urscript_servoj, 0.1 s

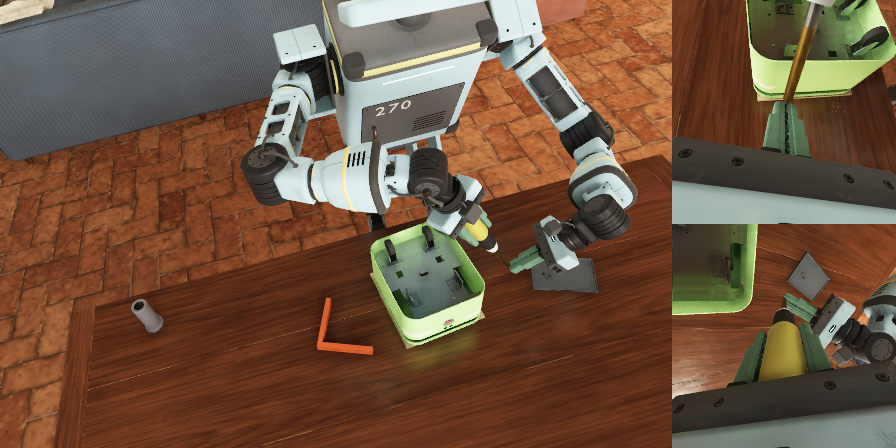R joints 115 27 -83 95 98 -68 37, 526 -4 1043, 9 49 -87, -52 77 38, 36. L joints 71 25 -40 79 90 -86 114, 543 88 900, -13 -73 -67, -98 18 0, 2. Torso joints 437. Base. Camera 1095 -323 1862, -64 5 -77, 23 97 -13
servoj([2.0044, 0.4703, -1.4543, 1.6516, 1.7138, -1.1898, 0.6473]) # right
rq_move(172) # right
servoj([1.2332, 0.4376, -0.6941, 1.3785, 1.5756, -1.4927, 1.9977]) # left
rq_move(251) # left
set_torso([0.437])
set_base([0.000, 0.000, 0.0000])

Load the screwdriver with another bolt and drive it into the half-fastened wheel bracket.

servoj([2.0050, 0.4720, -1.4530, 1.6533, 1.7147, -1.1896, 0.6476]) # right
rq_move(196) # right
servoj([1.2361, 0.4374, -0.6937, 1.3849, 1.5759, -1.4953, 2.0074]) # left
rq_move(255) # left
